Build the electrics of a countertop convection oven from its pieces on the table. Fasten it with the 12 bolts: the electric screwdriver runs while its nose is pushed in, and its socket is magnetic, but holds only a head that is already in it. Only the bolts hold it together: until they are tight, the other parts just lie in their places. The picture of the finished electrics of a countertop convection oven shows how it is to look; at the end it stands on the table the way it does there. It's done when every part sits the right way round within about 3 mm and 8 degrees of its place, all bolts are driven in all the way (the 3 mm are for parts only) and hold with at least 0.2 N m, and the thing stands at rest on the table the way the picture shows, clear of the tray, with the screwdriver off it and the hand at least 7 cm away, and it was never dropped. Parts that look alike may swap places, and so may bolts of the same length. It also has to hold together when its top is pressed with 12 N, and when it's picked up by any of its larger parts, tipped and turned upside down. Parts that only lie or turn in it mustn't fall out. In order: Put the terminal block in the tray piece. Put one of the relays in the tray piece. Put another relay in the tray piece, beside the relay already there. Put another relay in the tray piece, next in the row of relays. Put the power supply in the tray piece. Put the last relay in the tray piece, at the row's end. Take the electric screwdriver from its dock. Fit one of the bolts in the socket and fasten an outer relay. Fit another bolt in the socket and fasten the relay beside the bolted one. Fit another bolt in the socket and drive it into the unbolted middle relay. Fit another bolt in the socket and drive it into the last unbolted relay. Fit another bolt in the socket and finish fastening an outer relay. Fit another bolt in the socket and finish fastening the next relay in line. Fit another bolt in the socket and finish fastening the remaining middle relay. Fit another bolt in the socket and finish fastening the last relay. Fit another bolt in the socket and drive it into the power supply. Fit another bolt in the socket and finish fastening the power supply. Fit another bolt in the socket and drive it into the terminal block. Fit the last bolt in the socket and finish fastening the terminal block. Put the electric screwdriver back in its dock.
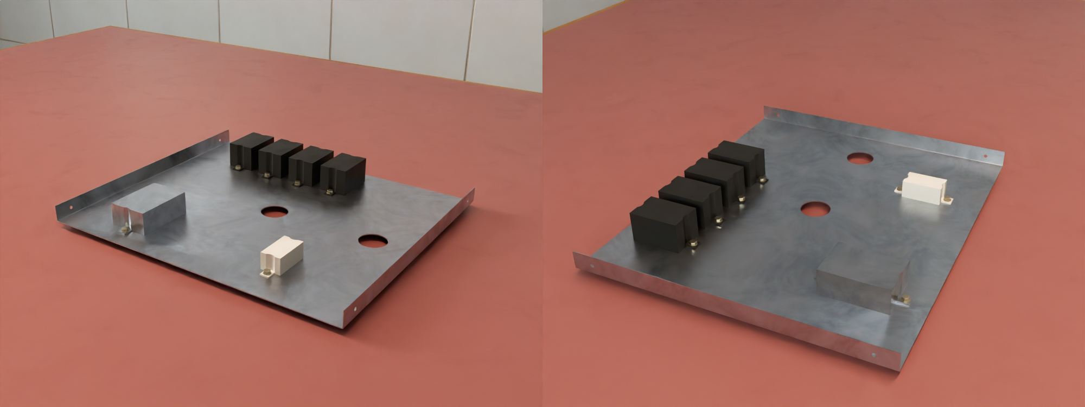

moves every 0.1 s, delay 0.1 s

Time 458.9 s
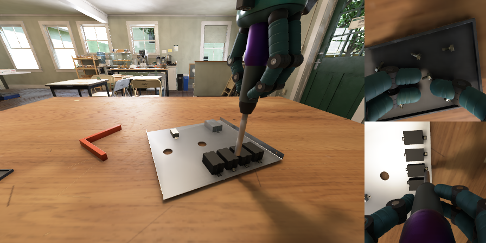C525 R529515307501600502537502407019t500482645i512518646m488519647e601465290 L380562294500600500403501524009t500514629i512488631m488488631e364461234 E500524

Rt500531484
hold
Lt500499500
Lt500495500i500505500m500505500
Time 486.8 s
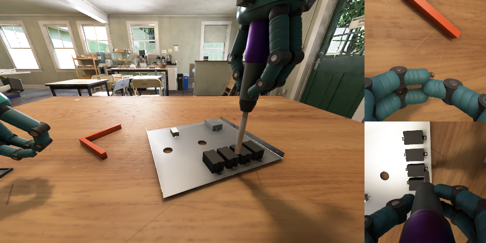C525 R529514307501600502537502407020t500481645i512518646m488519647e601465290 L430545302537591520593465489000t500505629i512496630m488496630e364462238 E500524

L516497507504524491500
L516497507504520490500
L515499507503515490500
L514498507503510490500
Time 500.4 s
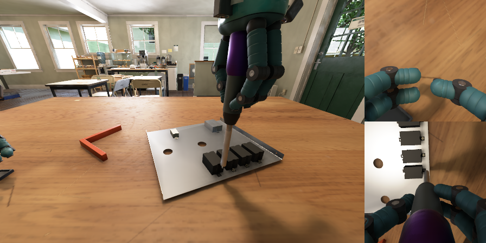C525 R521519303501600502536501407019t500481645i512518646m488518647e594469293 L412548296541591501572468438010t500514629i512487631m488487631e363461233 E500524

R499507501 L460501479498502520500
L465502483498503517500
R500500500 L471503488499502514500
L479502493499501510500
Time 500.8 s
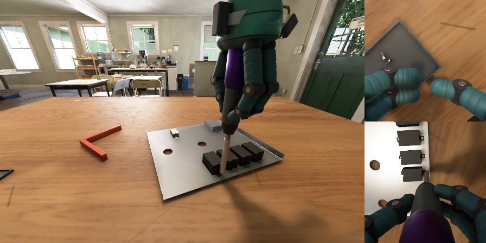C525 R521523303501600501536501407019t500481645i512518646m488518647e594471293 L394549287515599497576487436010t500514629i512487631m488487631e364454228 E500524

L488501496499501506500
L495500498
L499500499
hold
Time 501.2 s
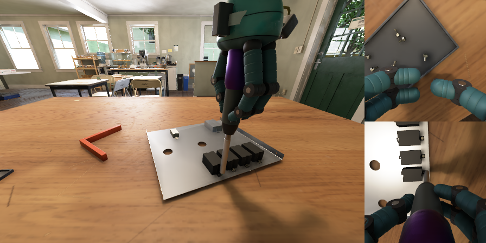C525 R521523303501600501536501407019t500481645i512518646m488518647e594471293 L388550285505600496576494435010t500514629i512487631m488487631e364452227 E500524

hold
hold
hold
hold
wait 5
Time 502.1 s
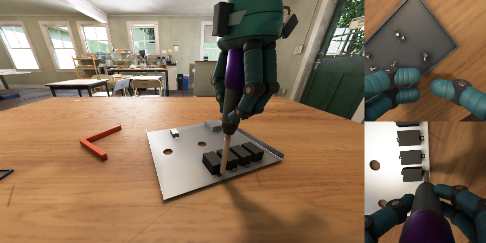C525 R521523303501600501536501407019t500481645i512518646m488518647e594471293 L388550285505600496576494435010t500514629i512487631m488487631e364452227 E500524

hold
hold
hold
hold
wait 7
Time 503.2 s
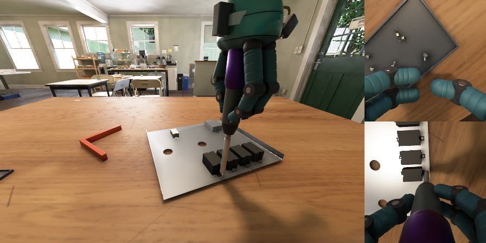C525 R521523303501600501536501407019t500481645i512518646m488518647e594471293 L388550285505600496576494435010t500514629i512487631m488487631e364452227 E500524

hold
hold
hold
hold
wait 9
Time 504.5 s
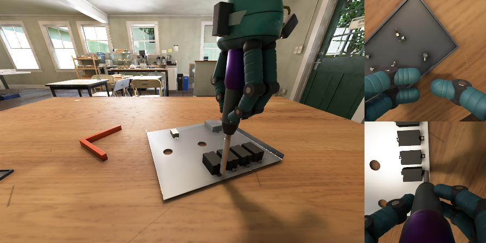C525 R521523303501600501536501407019t500481645i512518646m488518647e594471293 L388550285505600496576494435010t500514629i512487631m488487631e364452227 E500524

hold
hold
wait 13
R499498502 L500503501
R498498505 L500507501500499500500t500499500i500501500
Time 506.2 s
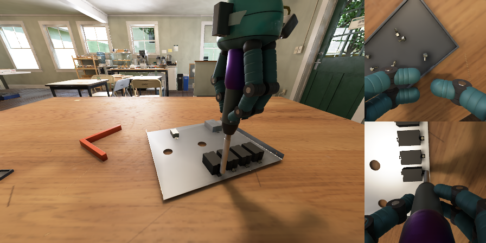C525 R521523303501600501536501407019t500481645i512518646m488518647e594471293 L388550285505600496576494435010t500514629i512487631m488487631e364452227 E500524

R497500504 L501512501500498500500
R498501502 L503516501500497500500m500501500
R499502501 L504519502500497500500
R500502501 L503519502501497500500
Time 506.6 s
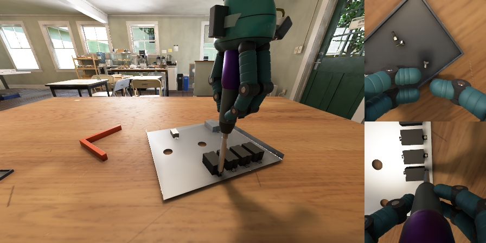C525 R520523304501600501536501407019t500481645i512518646m488518647e593472294 L389556286505600496578494438009t500513629i512488631m488488631e364456229 E500524

R500502501 L502515501
R500501500 L501509500500499500500
R499501500 L500505500
R499501500 L499503500
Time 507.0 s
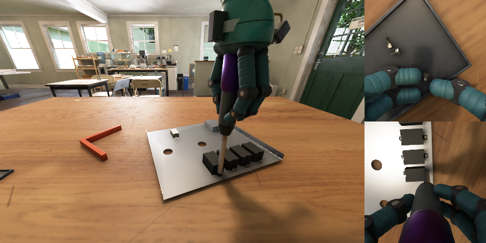C525 R520524304501600501536501407019t500481645i512518646m488518647e593472294 L390561286505600496579494440008t500513629i512488631m488488631e363461231 E500524

R500501499 L500503500
hold
L500501500
Ri500477490
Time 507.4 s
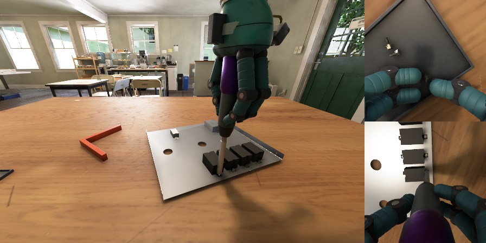C525 R520525304501600501536501407019t500481645i512518646m488518647e593473294 L390562286505600496579494440008t500513629i512488631m488488631e363462231 E500524

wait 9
L499501500
hold
hold
hold
hold
hold
Lt500495500i500505500m500505500
Rt500530484
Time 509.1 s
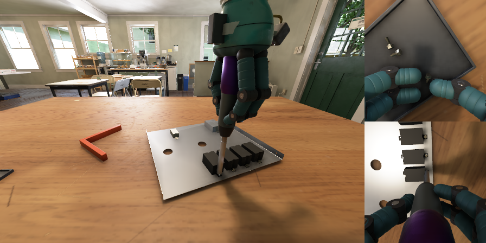C525 R520525304501600501536501407019t500481645i512518646m488518647e593473294 L389563286505600496579494440008t500513629i512488631m488488631e363462231 E500524

Li500505500m500505500
Lt500496500i500505500m500505500
Lt500496500
Lt500501500i500500499m500500499
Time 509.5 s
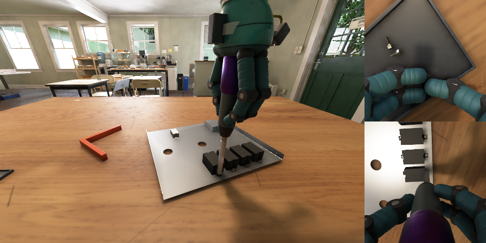C525 R520525304501600501536501407019t500481645i512518646m488518647e593473294 L389563286505600496579494440000t500508630i512494631m488494631e363462231 E500524

hold
Lt500500499i500501500m500501500
hold
Lt500498500
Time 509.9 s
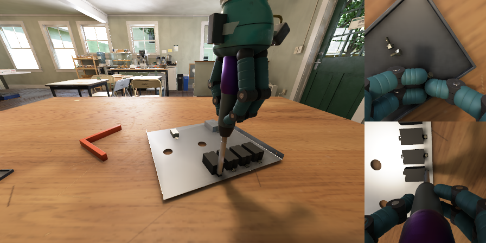C525 R520525304501600501536501407019t500481645i512518646m488518647e593473294 L389563286505600496579494440000t500508629i512494631m488495630e363462231 E500524

Li500502499
hold
hold
hold
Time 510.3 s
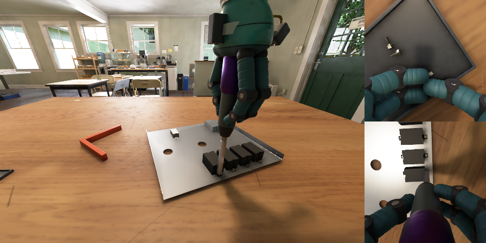C525 R520525304501600501536501407019t500481645i512518646m488518647e593473294 L389563286505600496579494440000t500507629i512495630m488496631e363462231 E500524

hold
hold
hold
hold
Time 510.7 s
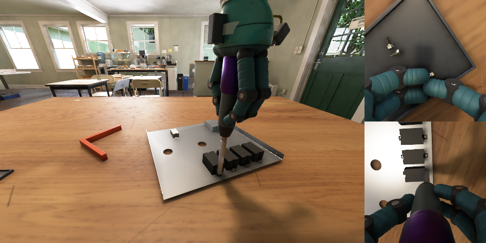C525 R520525304501600501536501407019t500481645i512518646m488518647e593473294 L389563286505600496579494440000t500507629i512495630m488496631e363462231 E500524

hold
hold
Lt500498499i500502499m500502499
Lt500496498i500503499m500503498
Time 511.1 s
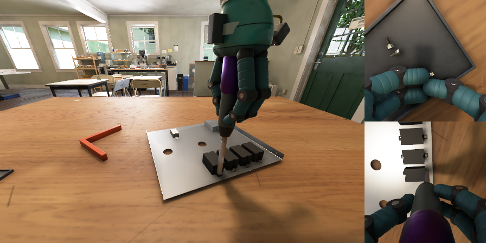C525 R520525304501600501536501407019t500481645i512518646m488518647e593473294 L389563286505600496579494440000t500507629i512495630m488496631e363462231 E500524

L500499500t500496497i500503498
L500498500t500498499i500502499
L500496500
L500494500t500498499
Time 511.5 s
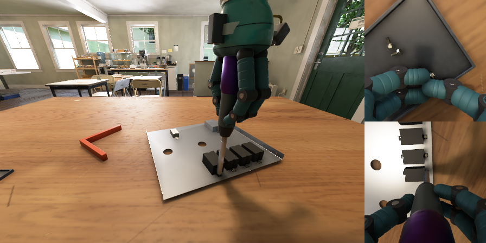C525 R520525304501600501536501407019t500481645i512518646m488518647e593473294 L389562286505600496579494440000t500505629i512496630m488497630e363462231 E500524

L500492500
L501491499
L501492499
L500496500
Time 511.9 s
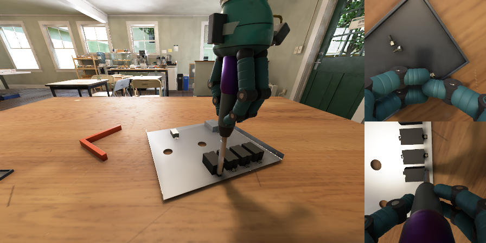C525 R520525304501600501536501407019t500481645i512518646m488518647e593473294 L390559286505600496579494439000t500505629i512496630m488497630e363459230 E500524

hold
hold
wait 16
R500500499 L502499501
R500501499 L504498502500499498500
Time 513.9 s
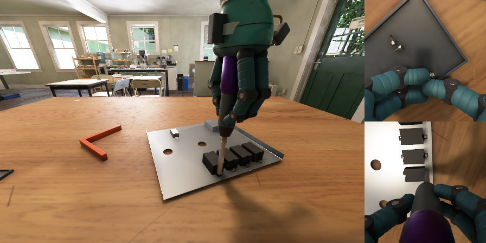C525 R520525304501600501536501407019t500481645i512518646m488518647e593473294 L389558286505600496579494440000t500505629i512496630m488497630e363459230 E500524

R500502499 L508497503500499496500
R500503499 L512496505500499494500
R500505499 L516495506500499493500
R500505498 L517494506501499492500
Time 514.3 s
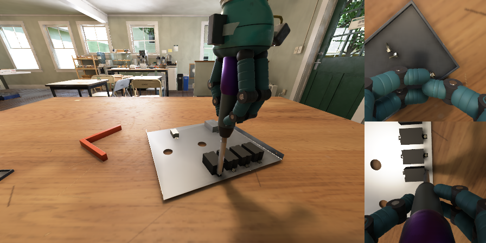C525 R520525304501600502536501407019t500481645i512518646m488518647e593473294 L393557288510599497580490441000t500505629i512496630m488497630e363459231 E500524

R501505498 L517493506501499492500
R501505498 L517493506500499492500
R500505499e499499501 L519494507500500491500
R499505499 L519494507500499491500
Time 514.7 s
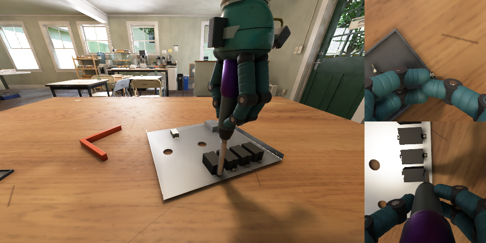C525 R520526303501600502536502407019t500481645i512518646m488518647e593473294 L401554290522598498579481442000t500505629i512496630m488497630e363460232 E500524

R499504500 L519494508500499491500e501501505
R499504501 L519493509501499491500
R500504502 L519493509501499491500
R500503503 L518493508501499492500
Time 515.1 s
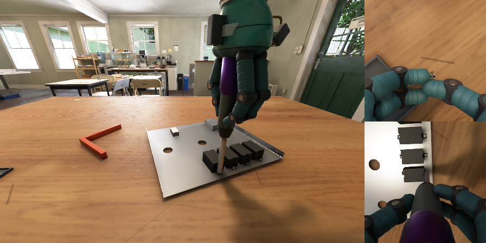C525 R519525304501600502536501407019t500481645i512518646m488518647e593472295 L409550294535594499576471442000t500505629i512496630m488497630e364460234 E500524

R501504502 L518495509501499492500
R502504501500500500500 L518495510500499491500
L519495509500499491500
R502504500 L519496509501498491500
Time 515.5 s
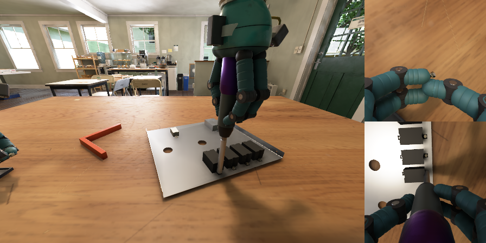C524 R522519303501600501535501406019t500481645i512518646m488518647e595466292 L419541299546589499572462442000t500505629i512496630m488497630e364457238 E500524

R501504499 L519496509501498491500
R500504498 L519496508501499491500
R500505499 L519496507501499492500
R500505500 L518496507501499491500
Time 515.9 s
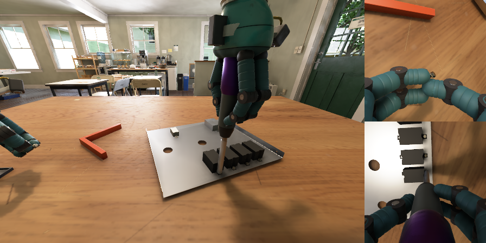C525 R520525304501600501537501407019t500481645i512518646m488518647e594472294 L426545302558582503569453444000t500505629i512496630m488497630e364467238 E500524

R500506500 L518496507501499491500
R500508500 L519497507501499491500
R500508500 L519497508501499491500
R500508500 L519498508501499491500
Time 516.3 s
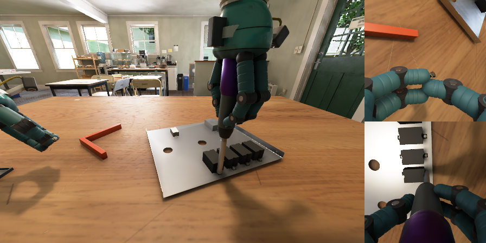C525 R520526304501600502537501407019t500482645i512518646m488518647e593472295 L434543305568573505563446444000t500505629i512496630m488497630e364471240 E500524

R500509500 L520498508501499491500
L520498509501499491500
R501509500t500531483m500473488 L520498509501499491500
L520499508501499491500
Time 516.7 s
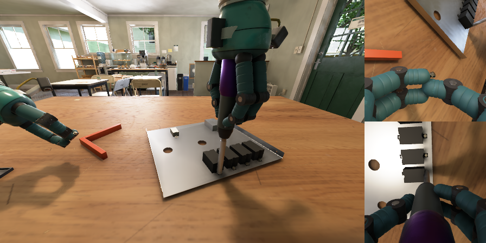C524 R522520303501600502535501406019t500482645i512518646m488518646e595466292 L445536309577563506555439443000t500505629i512496630m488497630e366472245 E500524

L521499507501499491500
L520499507501499492500
L520499509501500492500
L519499510502500491500
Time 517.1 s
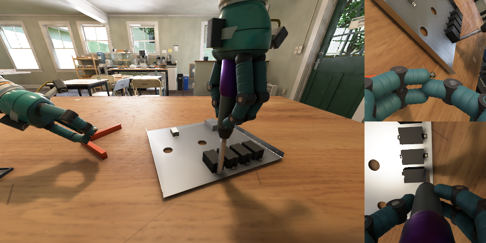C524 R522520303501600502535501406019t500482645i512518646m488519647e595466292 L454535312585553507547433443000t500505629i512496630m488497630e368480247 E500524

L519500510502500491500
L518500509501500492500e510517508
L517500508501500492500
L516500506501500493500
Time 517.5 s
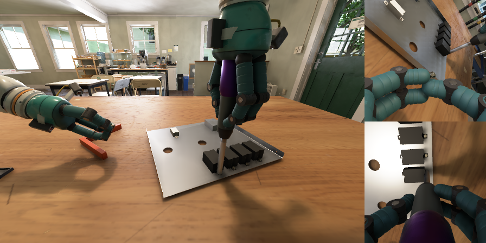C524 R522520303501600502535501406019t500482645i512518646m488519646e595466292 L463535316591541508538428441000t500505629i512496630m488497630e371489251 E500524

L512502503500499495500
L506499503
L503500501500500499500
L501500501
